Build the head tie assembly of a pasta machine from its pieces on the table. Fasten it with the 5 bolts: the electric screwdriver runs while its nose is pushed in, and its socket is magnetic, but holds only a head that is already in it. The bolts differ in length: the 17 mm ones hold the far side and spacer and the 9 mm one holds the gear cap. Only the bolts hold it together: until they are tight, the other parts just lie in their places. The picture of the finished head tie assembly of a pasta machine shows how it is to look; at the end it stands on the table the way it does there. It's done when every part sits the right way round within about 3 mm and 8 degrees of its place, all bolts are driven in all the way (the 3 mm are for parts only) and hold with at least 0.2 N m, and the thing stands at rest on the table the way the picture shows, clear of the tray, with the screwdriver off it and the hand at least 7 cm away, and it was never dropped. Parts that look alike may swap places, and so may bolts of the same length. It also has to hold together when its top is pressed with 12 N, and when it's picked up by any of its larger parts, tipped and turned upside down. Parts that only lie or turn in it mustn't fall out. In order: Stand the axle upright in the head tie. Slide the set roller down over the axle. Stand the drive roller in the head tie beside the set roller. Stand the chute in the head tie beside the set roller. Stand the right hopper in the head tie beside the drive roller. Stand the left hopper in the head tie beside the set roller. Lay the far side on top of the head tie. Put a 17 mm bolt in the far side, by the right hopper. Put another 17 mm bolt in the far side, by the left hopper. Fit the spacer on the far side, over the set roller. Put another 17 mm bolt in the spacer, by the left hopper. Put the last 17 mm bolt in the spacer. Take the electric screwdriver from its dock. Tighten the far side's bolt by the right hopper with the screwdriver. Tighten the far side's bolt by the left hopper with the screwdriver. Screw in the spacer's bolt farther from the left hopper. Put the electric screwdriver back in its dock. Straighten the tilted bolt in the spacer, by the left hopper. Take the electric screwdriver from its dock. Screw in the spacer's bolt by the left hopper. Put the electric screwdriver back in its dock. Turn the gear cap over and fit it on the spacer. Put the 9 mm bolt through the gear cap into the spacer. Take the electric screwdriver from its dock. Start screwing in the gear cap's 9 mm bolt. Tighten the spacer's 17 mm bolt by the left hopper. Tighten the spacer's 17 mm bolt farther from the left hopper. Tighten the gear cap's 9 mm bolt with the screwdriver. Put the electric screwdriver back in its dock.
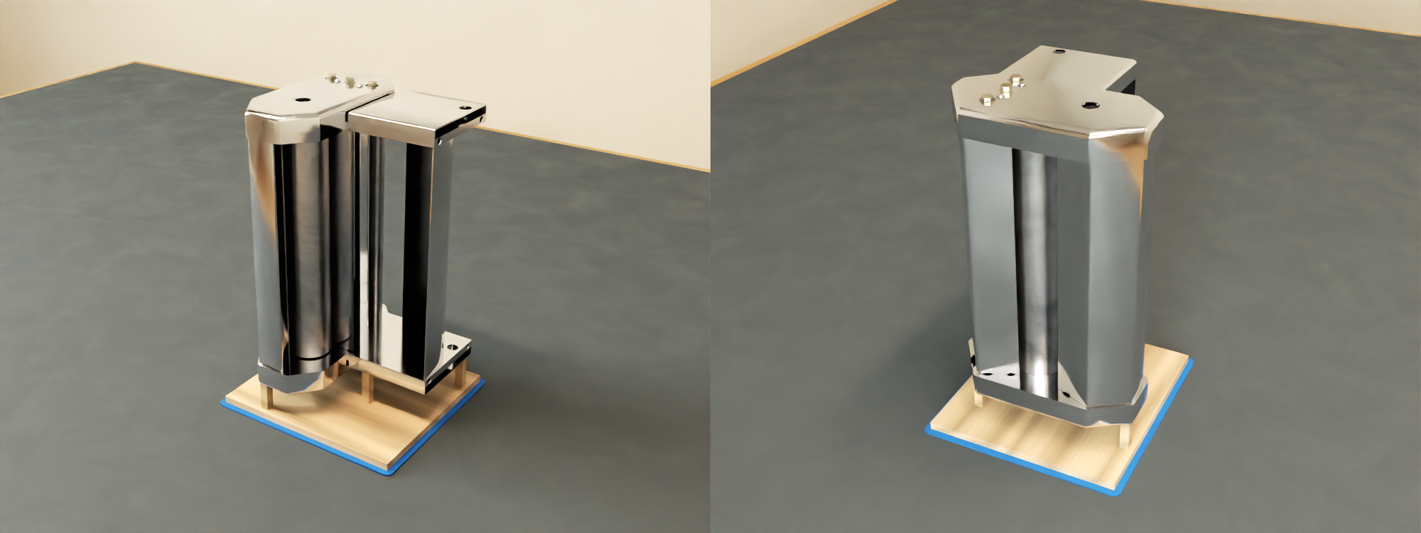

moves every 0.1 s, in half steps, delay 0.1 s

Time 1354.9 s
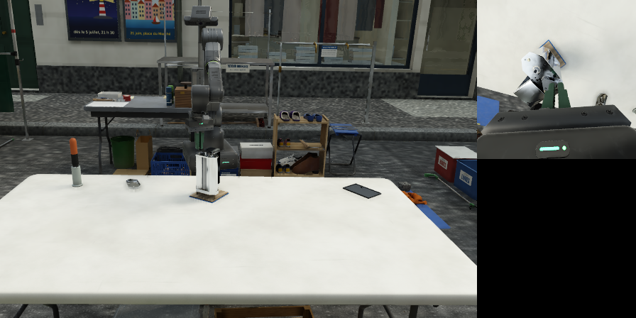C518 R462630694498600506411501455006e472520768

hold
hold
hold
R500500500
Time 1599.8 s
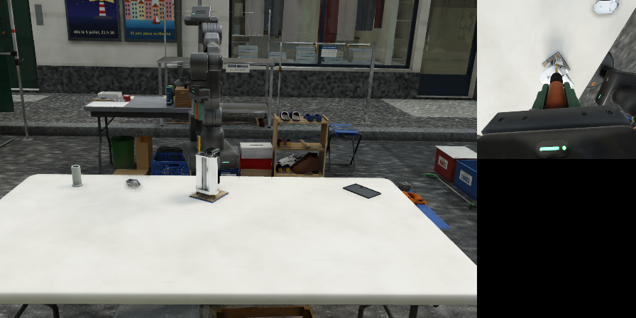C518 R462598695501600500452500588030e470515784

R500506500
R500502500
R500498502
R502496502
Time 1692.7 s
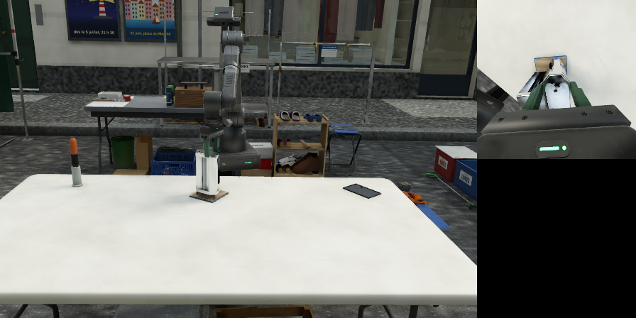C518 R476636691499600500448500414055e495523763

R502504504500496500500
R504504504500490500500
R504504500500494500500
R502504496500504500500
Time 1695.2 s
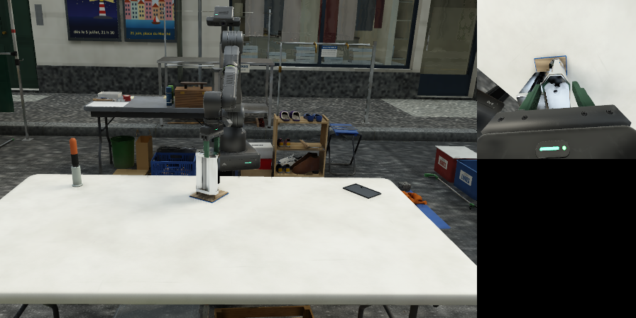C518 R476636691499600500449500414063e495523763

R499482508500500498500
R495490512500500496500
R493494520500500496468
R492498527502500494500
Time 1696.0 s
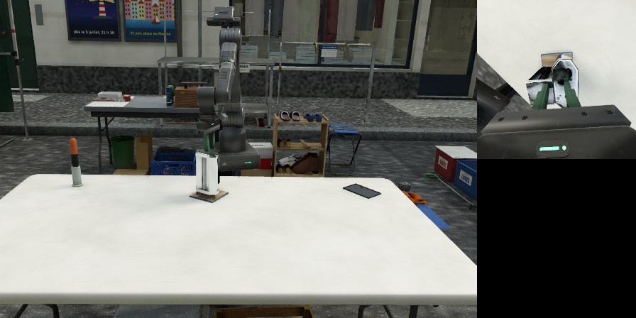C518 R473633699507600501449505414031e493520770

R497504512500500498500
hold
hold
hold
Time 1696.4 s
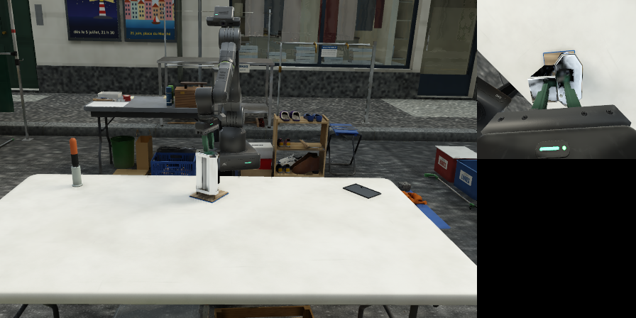C518 R472634700508600502449505414031e492520770

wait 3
R500500502
R500502502
R500504502
hold
R500504502
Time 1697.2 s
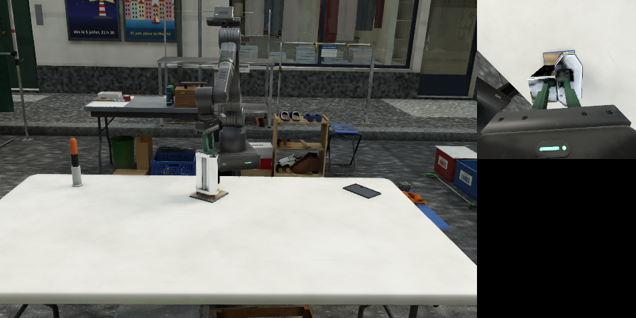C518 R472634700507600501449505414030e492520770

hold
hold
R500506502
hold
R500504502
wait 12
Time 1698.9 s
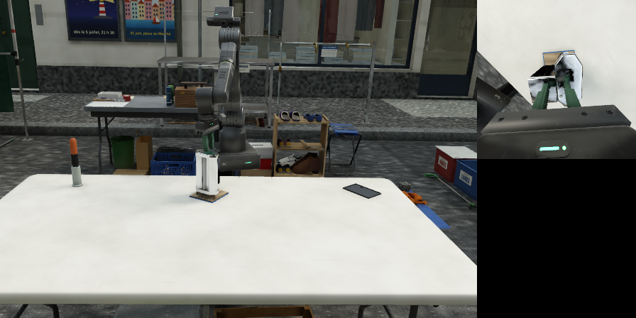C518 R472634700507600501449505414030e492520770

hold
hold
hold
hold
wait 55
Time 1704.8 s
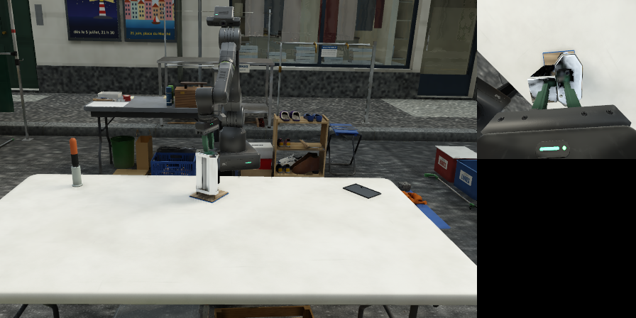C518 R472634700507600501449505414030e492520770

hold
hold
hold
hold
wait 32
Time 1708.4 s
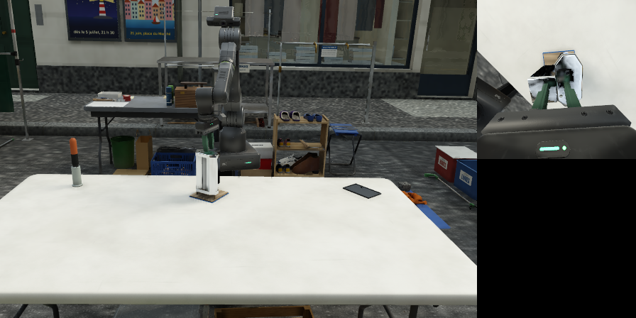C518 R472634700507600501449505414030e492520770

hold
hold
hold
hold
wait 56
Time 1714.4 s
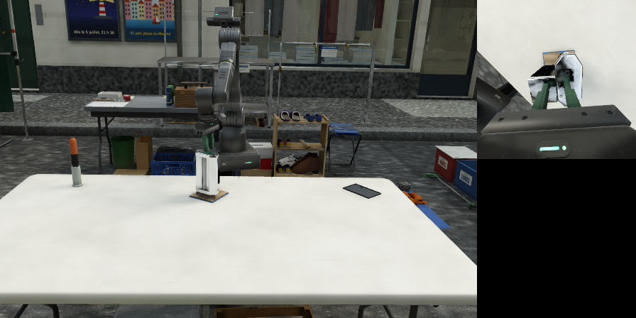C518 R472634700507600501449505414030e492520770

hold
hold
hold
hold
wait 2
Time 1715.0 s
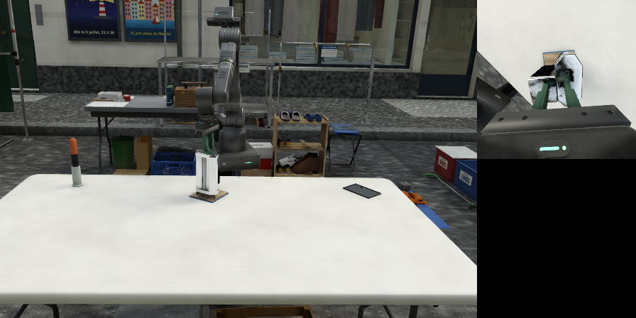C518 R472634700507600501449505414030e492520770

hold
hold
hold
hold
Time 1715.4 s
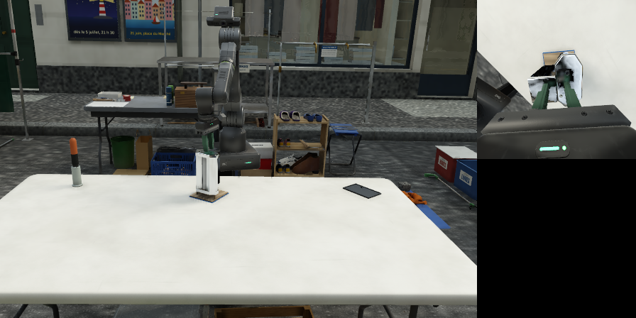C518 R472634700507600501449505414030e492520770

hold
hold
hold
hold
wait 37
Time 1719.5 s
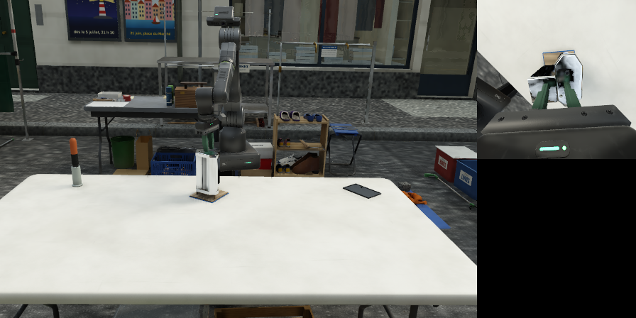C518 R472634700507600501449505414030e492520770

hold
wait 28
R500502502
R502500506
R509498517
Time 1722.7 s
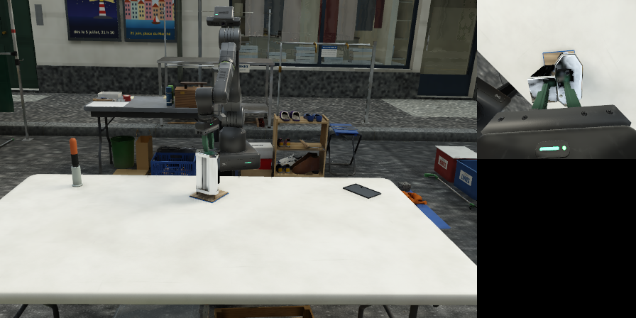C518 R472634701507600501449505414031e492520771

R518498529
R520500535
R518504531
R511504519
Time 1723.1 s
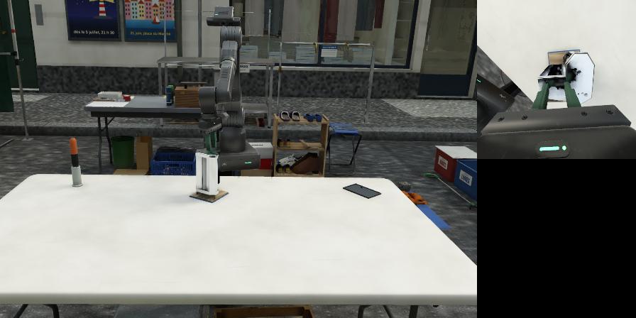C518 R475634706507600501449505414031e493518774

hold
hold
R500498502
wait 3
R500502500
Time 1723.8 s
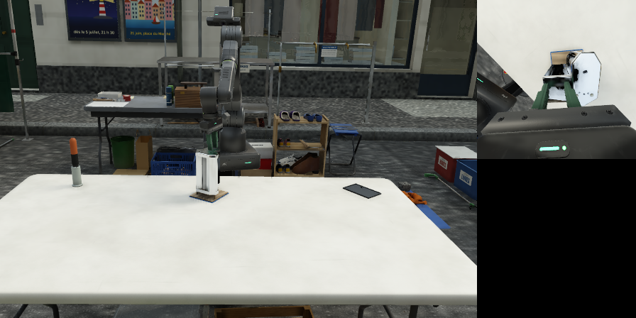C518 R476634708508600502449505414031e494518776

R500504500
R500504502
R502504502
R502506502
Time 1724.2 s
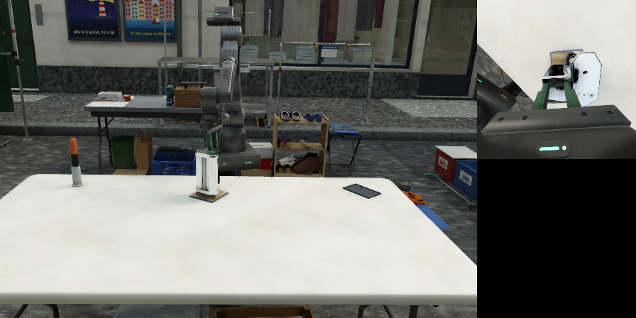C518 R476635707508600501449505414031e494518775

hold
hold
hold
hold
hold
R502504502
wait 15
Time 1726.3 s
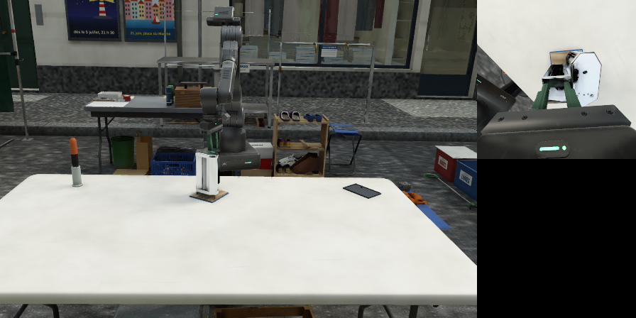C518 R476635707507600501449505414031e494518775

hold
hold
hold
hold
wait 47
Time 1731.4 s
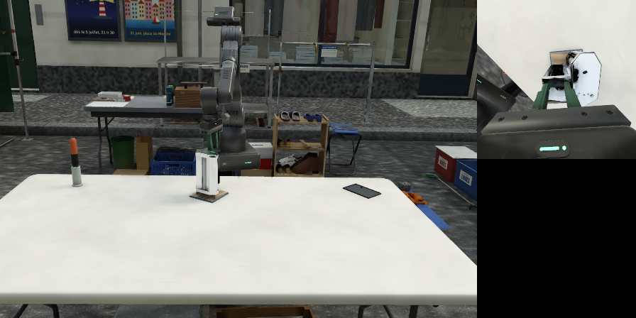C518 R476635707507600501449505414031e494518775

hold
hold
hold
hold
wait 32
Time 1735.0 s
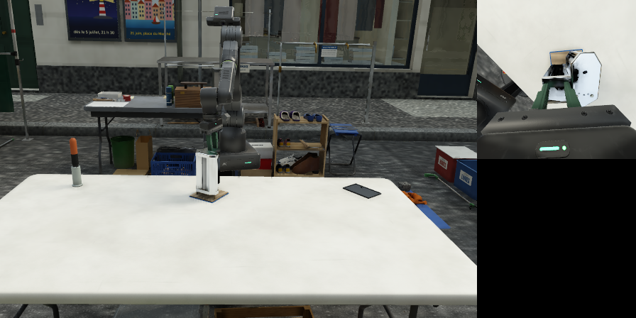C518 R476635707507600501449505414031e494518775

hold
hold
hold
hold
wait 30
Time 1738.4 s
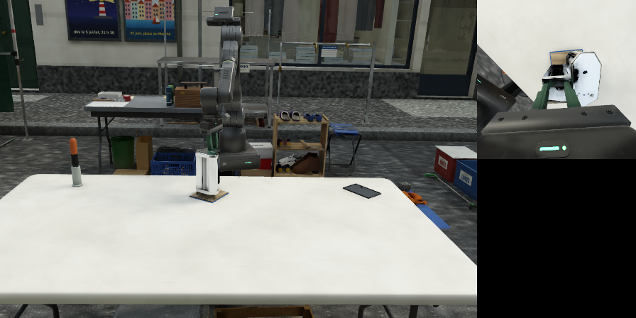C518 R476635707507600501449505414031e494518775

hold
hold
hold
hold
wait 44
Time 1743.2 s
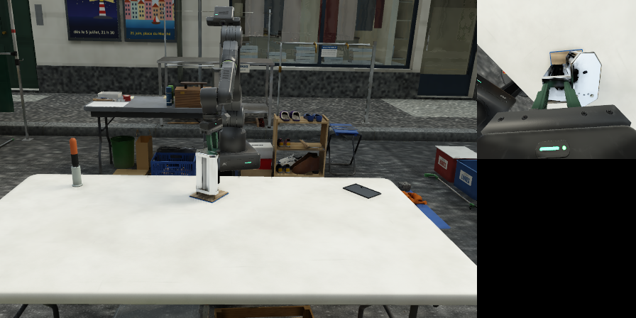C518 R476635707507600501449505414031e494518775

hold
hold
hold
hold
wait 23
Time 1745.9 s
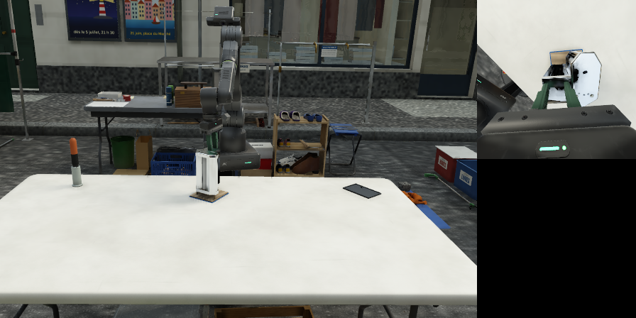C518 R476635707507600501449505414031e494518775

hold
hold
hold
hold
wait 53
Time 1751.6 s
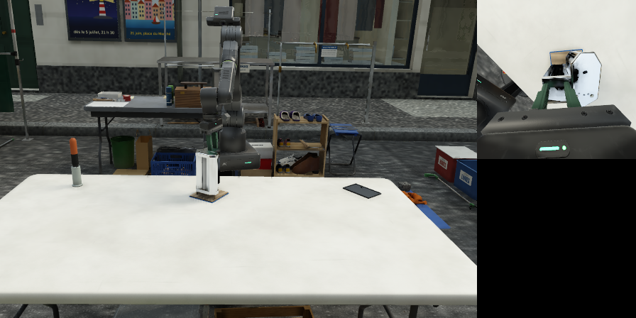C518 R476635707507600501449505414031e494518775

hold
hold
hold
hold
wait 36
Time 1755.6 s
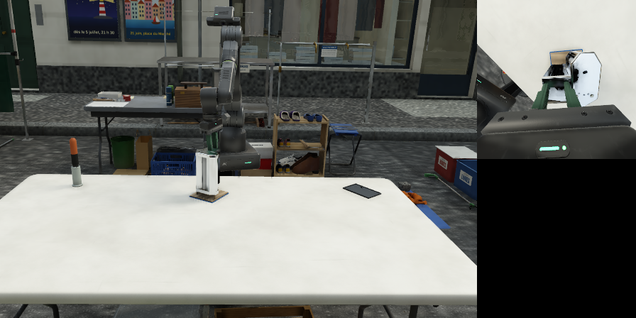C518 R476635707507600501449505414031e494518775

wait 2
R502498502502500500512
R502480504
R512464503500504498500
R537462508498510498500
R563474510500514500500
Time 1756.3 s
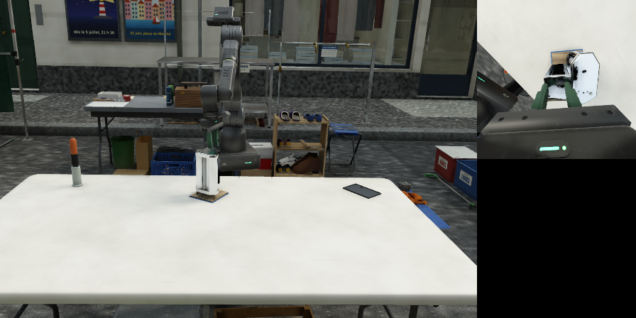C518 R477631708508600502448505415042e494517778

R585488515500514502500
R597498514500514500500
R603504515500514500500
R605508515498514500500
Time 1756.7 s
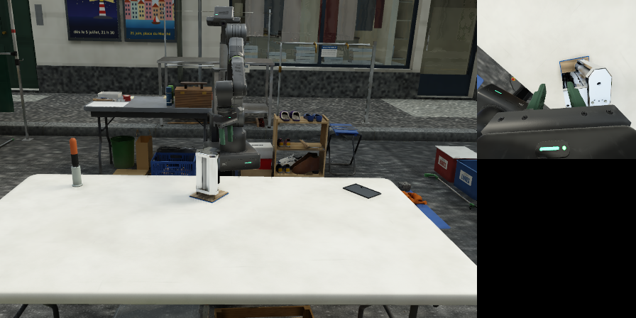C518 R497628710507600501438505421043e501515785

R605512517498514498500
R603514517500514498500
R601516518500512498500
R603518515500512498500
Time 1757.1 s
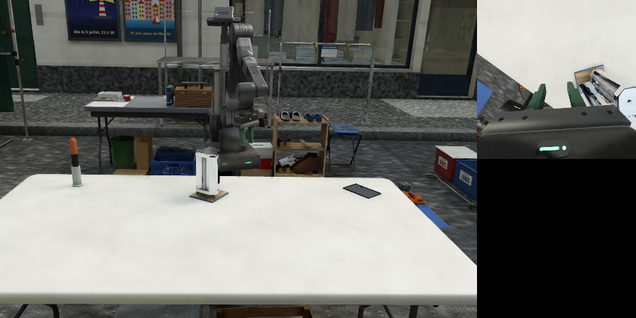C518 R519631714506600499430504428043e507515787

R603518515500512498500
R603520513500512498500
R601522514500512500500
R601522514500510500500
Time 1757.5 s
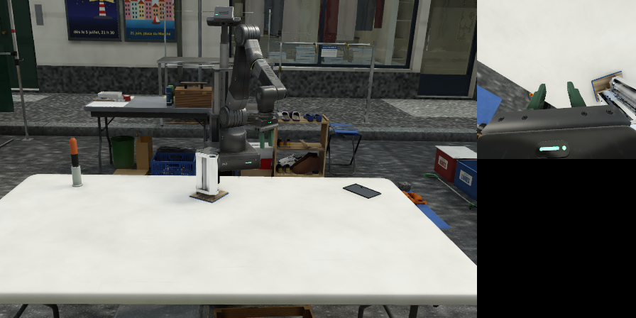C518 R539634716506600499425503434043e513516785

R603524513498510498500
R601524514498512498500
R599524514500512498500
R599524516500510498500
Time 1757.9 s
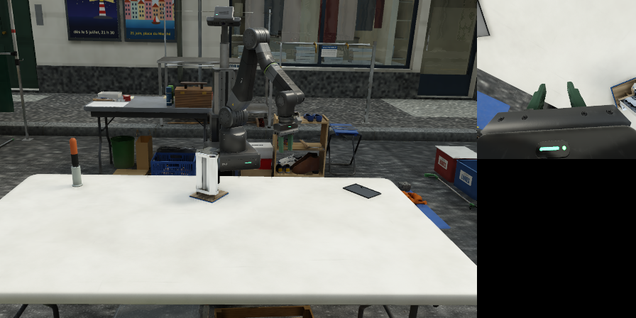C518 R561639719505600497420502441043e524519782

R599526516500510498500
R597526516500512500500
R597528516500512500500
R599528516500512498500
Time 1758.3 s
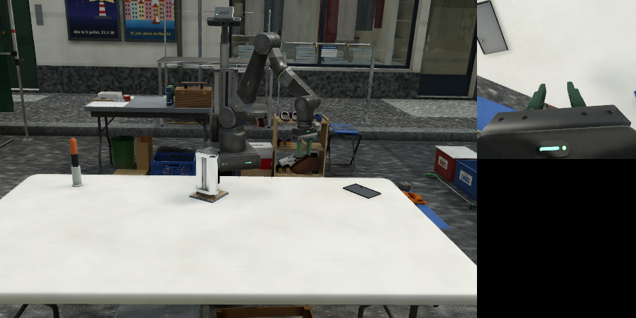C518 R582645722504600497415502448043e538525779

R599528514500512498500
R599530512498510498500
R597532514498510498500
R595532514500512498500
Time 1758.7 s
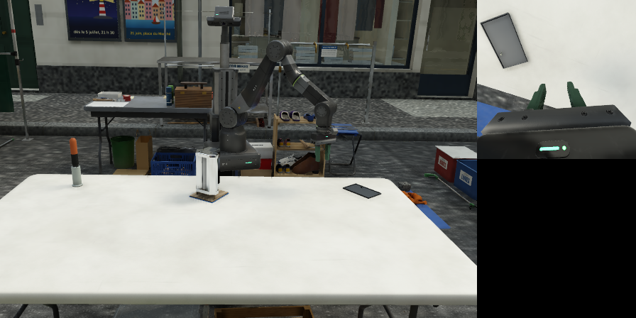C518 R605652725504600496411501455043e552533778

R595532514500512498500
R595536516500512500500
R595538516500512500500
R593538514498512498500
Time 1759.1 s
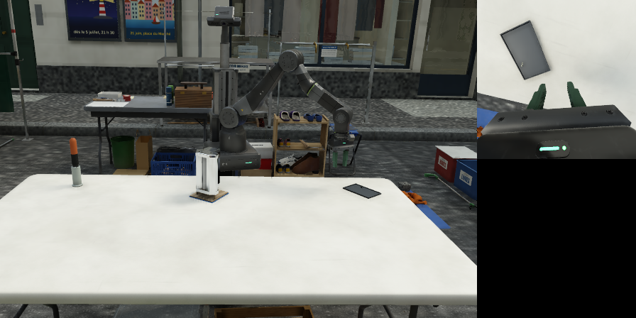C518 R626660728503600495407501464043e567545777

R587538514498512498500
R577540513500512498500
R565542510500512498500
R547542507498512500500
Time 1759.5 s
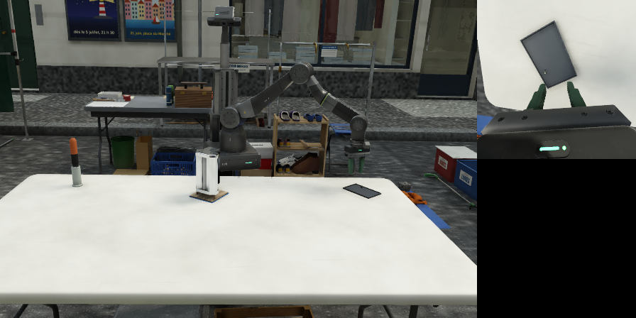C518 R645669731502600495404501472043e580559778

R526540506498508500500
R510532503500504498500
R500514500
hold
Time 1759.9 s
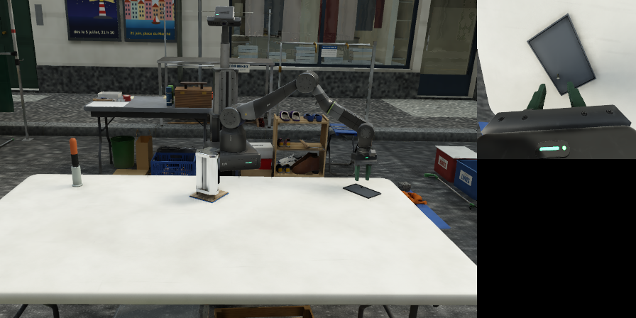C518 R652678732502600494402500478043e586568778

hold
hold
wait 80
R498498502500500500460
R496504496504500502460
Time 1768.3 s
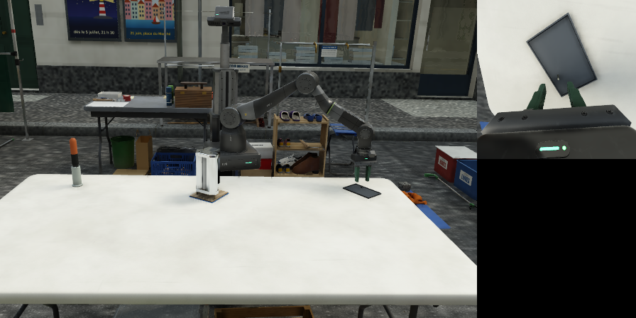C518 R652678732502600494402501479043e586568778

R495510488510500503460
R495516486510498503500
R496518494506498502472
R496512500
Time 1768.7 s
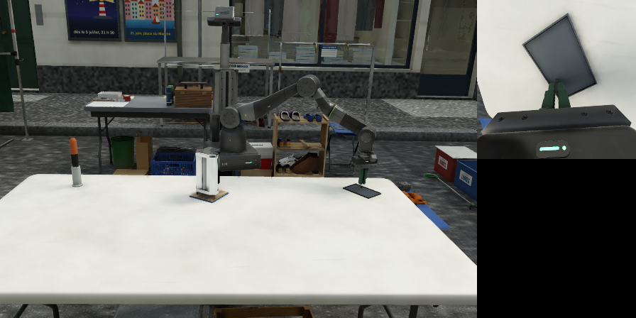C518 R652681730500600500403500478000e587572775

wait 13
R498498500
R498500500
R498502500502500500500
R498502500
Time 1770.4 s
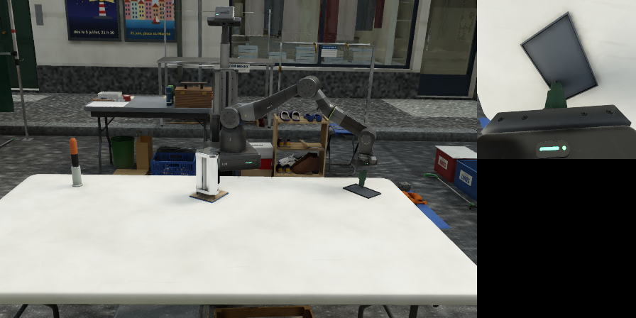C518 R652682730500600500403500478000e587574774

R498502500500500500500
R498502502
R498502502
hold
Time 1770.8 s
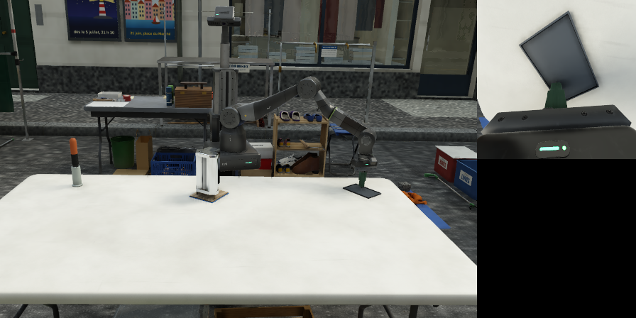C518 R652683730500600501403500478000e588574774

R498500500
R498502500
R498498500
hold
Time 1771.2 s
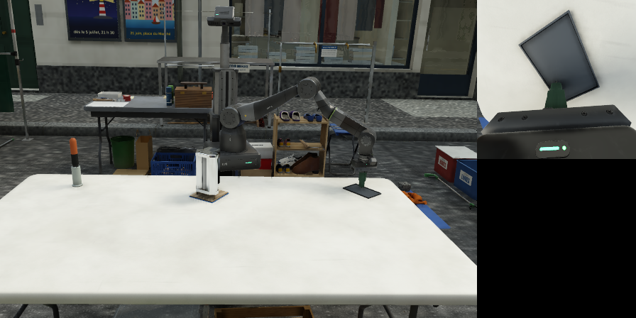C518 R652684730500600501403500478000e588575774

hold
R498498502
hold
hold
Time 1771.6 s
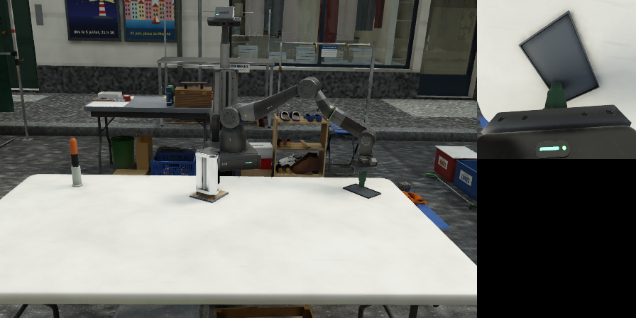C518 R652684730500600501402500478000e588575774

hold
hold
hold
hold
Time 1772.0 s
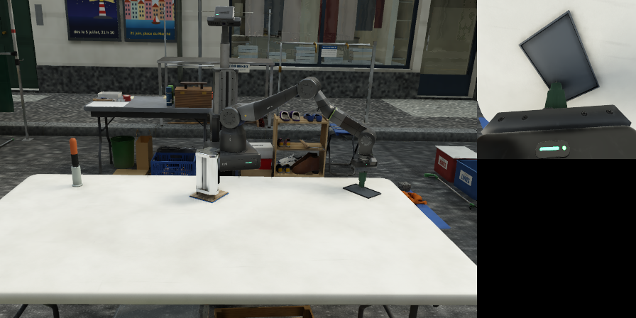C518 R652684730500600501403500478000e588575774

hold
R494500498
R492500495
R490500493
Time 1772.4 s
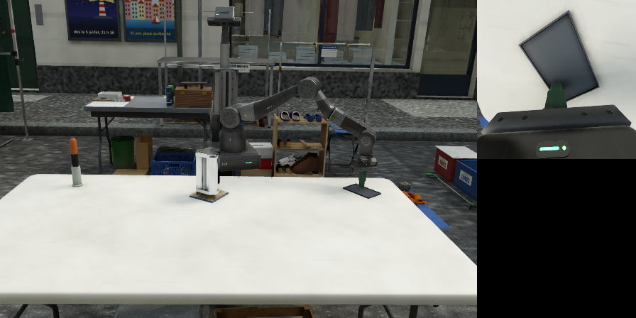C518 R651684730500600501403500478000e587574773

R490500493
R492500493
R492500495
R494500496
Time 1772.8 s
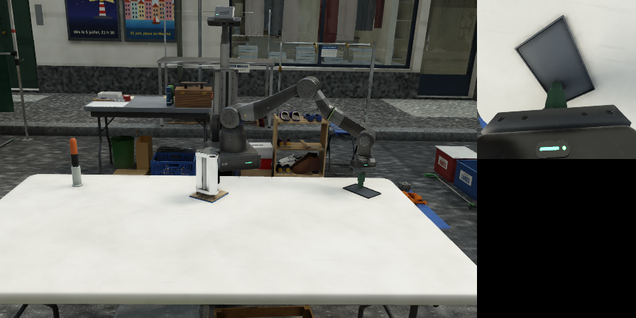C518 R650684728500600501403500478000e587574772

hold
hold
R498500502
hold
